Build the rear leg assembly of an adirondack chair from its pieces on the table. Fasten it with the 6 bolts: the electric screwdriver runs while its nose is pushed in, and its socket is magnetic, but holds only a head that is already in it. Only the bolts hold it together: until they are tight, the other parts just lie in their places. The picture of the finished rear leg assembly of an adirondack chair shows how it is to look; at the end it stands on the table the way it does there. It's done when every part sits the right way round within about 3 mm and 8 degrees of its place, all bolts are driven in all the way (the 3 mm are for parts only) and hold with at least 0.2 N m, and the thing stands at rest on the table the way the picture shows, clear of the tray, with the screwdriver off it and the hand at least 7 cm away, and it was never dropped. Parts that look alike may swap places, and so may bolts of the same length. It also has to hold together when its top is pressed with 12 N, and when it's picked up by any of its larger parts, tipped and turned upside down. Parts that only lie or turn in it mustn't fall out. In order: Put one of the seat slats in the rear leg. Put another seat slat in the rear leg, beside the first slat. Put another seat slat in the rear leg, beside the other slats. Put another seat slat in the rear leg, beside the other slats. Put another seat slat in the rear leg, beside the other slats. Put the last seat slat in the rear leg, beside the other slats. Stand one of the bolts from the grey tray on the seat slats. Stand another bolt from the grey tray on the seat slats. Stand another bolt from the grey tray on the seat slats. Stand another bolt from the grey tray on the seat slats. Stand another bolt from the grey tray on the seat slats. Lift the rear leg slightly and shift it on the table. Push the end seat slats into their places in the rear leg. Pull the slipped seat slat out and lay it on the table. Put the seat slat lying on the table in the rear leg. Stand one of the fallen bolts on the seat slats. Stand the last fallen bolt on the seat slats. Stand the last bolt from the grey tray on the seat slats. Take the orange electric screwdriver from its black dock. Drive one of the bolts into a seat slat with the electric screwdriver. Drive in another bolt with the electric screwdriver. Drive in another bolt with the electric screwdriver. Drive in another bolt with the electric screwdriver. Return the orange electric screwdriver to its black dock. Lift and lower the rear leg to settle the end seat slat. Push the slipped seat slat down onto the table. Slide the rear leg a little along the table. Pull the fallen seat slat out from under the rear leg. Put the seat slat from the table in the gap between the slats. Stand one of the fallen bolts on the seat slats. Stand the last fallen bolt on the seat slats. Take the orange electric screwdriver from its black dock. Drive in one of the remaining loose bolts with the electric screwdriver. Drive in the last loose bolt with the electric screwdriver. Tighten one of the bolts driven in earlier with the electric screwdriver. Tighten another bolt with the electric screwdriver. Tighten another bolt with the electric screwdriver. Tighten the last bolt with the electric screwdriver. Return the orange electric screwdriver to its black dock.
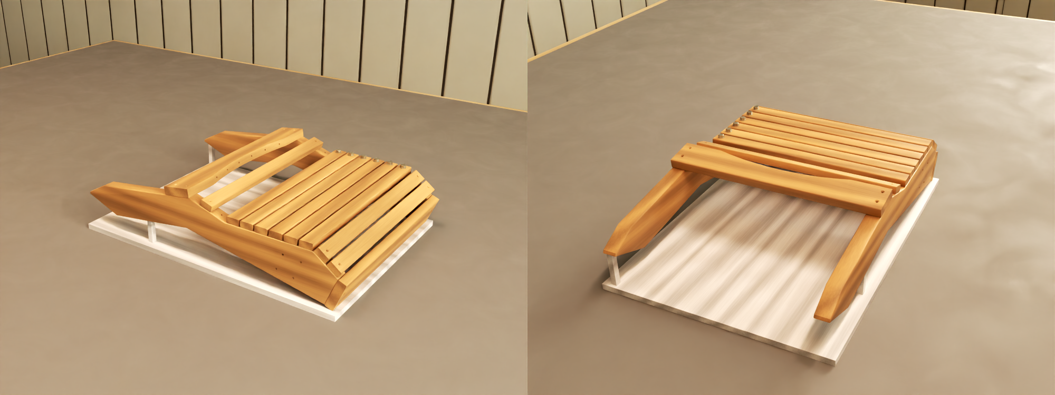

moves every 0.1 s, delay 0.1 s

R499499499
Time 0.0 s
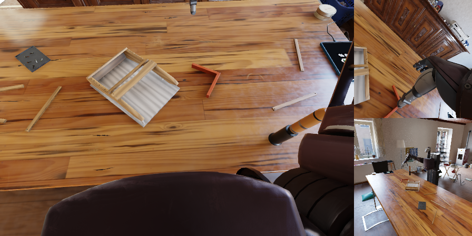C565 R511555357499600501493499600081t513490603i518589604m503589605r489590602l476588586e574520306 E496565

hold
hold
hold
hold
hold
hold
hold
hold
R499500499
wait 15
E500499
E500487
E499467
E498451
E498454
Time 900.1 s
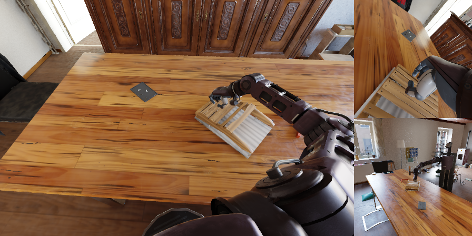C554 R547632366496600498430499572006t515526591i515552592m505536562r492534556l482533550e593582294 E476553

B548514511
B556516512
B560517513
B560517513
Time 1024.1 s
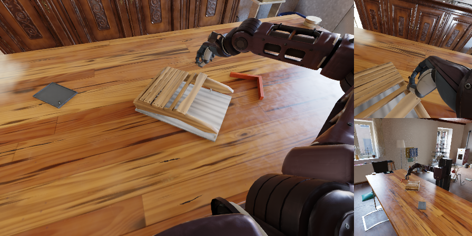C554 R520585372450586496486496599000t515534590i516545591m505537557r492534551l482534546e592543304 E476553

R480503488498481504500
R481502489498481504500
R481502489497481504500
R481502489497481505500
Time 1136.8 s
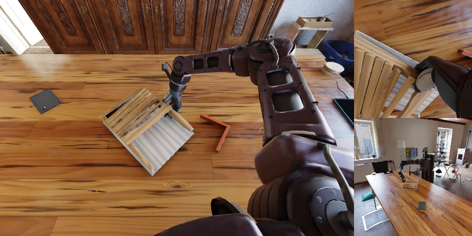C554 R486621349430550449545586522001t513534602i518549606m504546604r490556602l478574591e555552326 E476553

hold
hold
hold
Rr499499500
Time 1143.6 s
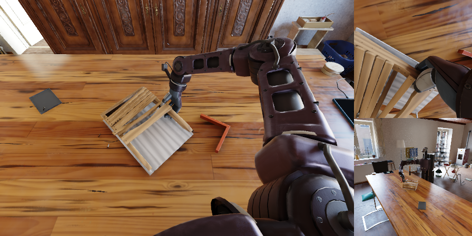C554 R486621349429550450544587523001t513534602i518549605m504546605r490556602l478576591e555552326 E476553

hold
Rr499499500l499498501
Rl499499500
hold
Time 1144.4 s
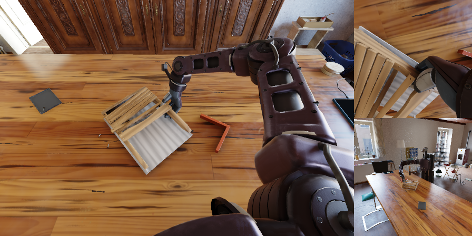C554 R485621348430550449545586523000t513534602i518547605m504546604r490557602l478576591e555552326 E476553

R500498499499500502500
hold
R500500498
R499500498
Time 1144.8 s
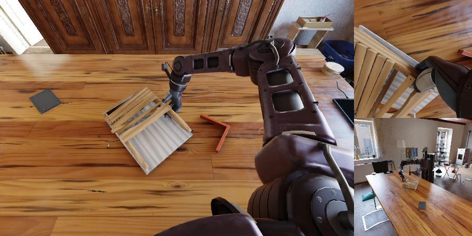C554 R486621349429549449544587523000t513534602i518548605m504546604r490558602l478575592e555552326 E476553

R500502498
R500502498499500502500
R501503499
R500502499499500503500
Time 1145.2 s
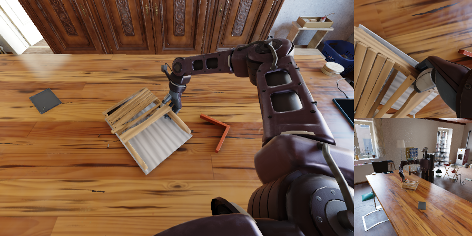C554 R486622348430550449545586523000t514534602i518548605m504545604r490558602l478574592e554553326 E476553

R500503499r499499500
R499502498r499499500
R500502498
R500502499
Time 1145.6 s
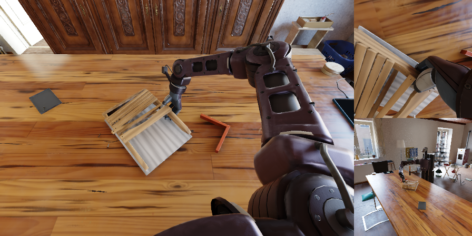C554 R486624348429549449544587522000t513534602i518548605m504545604r490559602l478575592e554554326 E476553

R500503499
R499502499499500502500
R500503499r500498500
R500503499
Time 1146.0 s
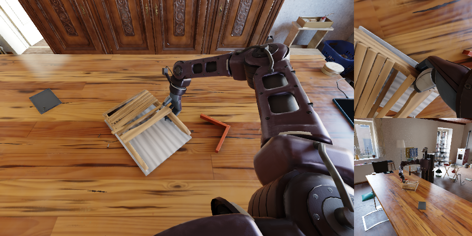C554 R485626348429548449544587521000t514534602i518548605m504545604r490558602l478574592e554555326 E476553

R500503499
R500501498
hold
Rr500498499
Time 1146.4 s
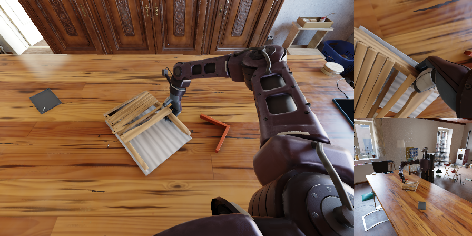C554 R486627349429548448544587521000t513534602i518547605m504545604r490557602l478575592e553556327 E476553

R500500499
hold
Rr499500500
hold
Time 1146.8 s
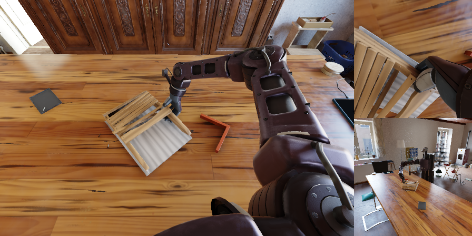C554 R485627349429548448544587521000t513534602i518545604m504545604r490555601l478574592e553556327 E476553

hold
Rt500504499i500498500
hold
hold
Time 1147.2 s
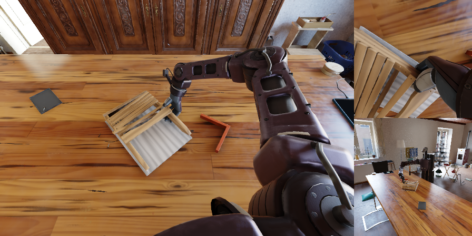C554 R485627349428547448543588521000t513534602i518545605m504545604r489556602l477574592e554557326 E476553

hold
hold
hold
hold
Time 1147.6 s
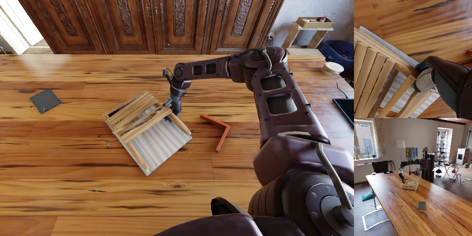C554 R485627349428547448543588521000t513534603i518545605m504545604r489556602l477574592e554557326 E476553

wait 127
Ri499497499
hold
hold
hold
hold
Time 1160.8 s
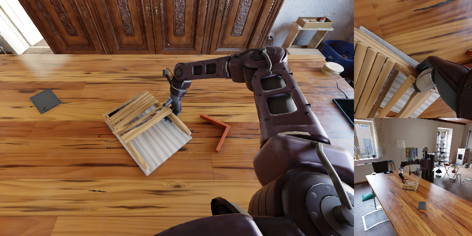C554 R485627349428547448543588521000t513534603i517545605m504545604r489556602l477574592e554557326 E476553

hold
hold
hold
hold
hold
hold
hold
Rl499501500
hold
Rl500501500
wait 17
Rt499505499
hold
hold
Rt500505498
hold
hold
hold
hold
hold
hold
hold
hold
hold
Rt499504499
hold
hold
hold
hold
hold
hold
hold
hold
hold
hold
hold
hold
hold
hold
R500501499500500499500t500504499
Rt500501500i500499500
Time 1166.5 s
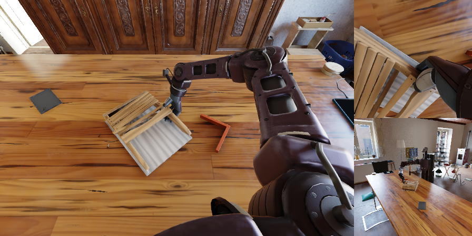C554 R485627349428547448543588521000t513534603i517545605m504545604r489556602l477575592e554557326 E476553

Rt500499500i500501500m500501500r500501500l500501500
Rt500497500i500504500m500503500r500503500l500503499
Rt500496500i500506500m500506500r500506500l500505498
Rt500489501i500512501m500511501r500507500l500506498
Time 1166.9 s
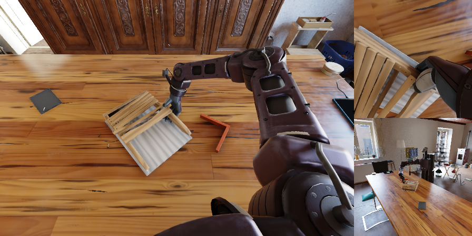C554 R485628349429548448544588521004t513531603i517547605m504547604r489558602l477576591e553557327 E476553

Rt500487501i500510500m500510501r500502500l500502499
Rt500486501r500497500l500498501
Rt501489500l500494502
Rt501492500i501501500l500493502
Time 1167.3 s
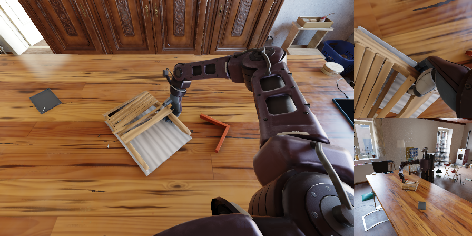C554 R486628349429548448543588521027t512518604i517557605m504557605r489560602l477578591e553557326 E476553

Rt502489499i501507500m499507500r500506500l500497501
R500498499t502483499i500513500m499513500r500513500l500505498
Rt502483499l500503499
R500498500t503486499i500507500r500507500l500499500
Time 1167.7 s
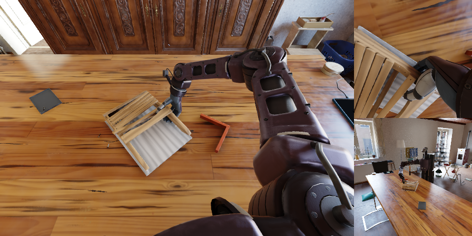C554 R486627348429547448543588521048t511505604i518566605m503565605r489567602l477576591e553557326 E476553

Rm500506500l500496501
Rt501505501m500504500
Rt499509502i500498500m500503500
Rt499514502i500495500m501498500r500492500l500491500
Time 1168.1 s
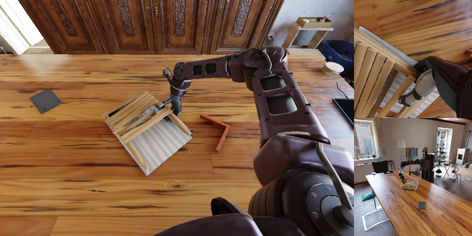C554 R486627349429547448543588521060t513497603i518570605m503567605r489571602l477573592e553557327 E476553

Rt501515501i500494500m501497500
Rt502512500i500496500m500501500r500501500l500501500
Rt502509500i500499500r500506500
Ri500502500
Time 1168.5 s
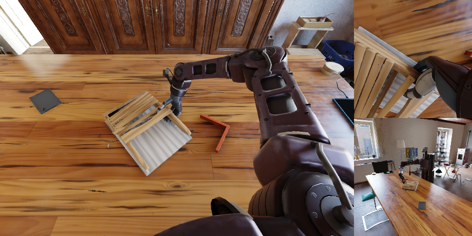C554 R486627349429547448543588521042t511511604i518565605m503565605r489567602l477570592e553557326 E476553

Rt501501500i500503500m500503500
R501499500500500501500t501499500i500503500m500504500
R503499502500500503500t501496500i500504500m500505500r500501500l500501500
R504498503499500504500t501492500i500507500m500508501r500504500l500504499
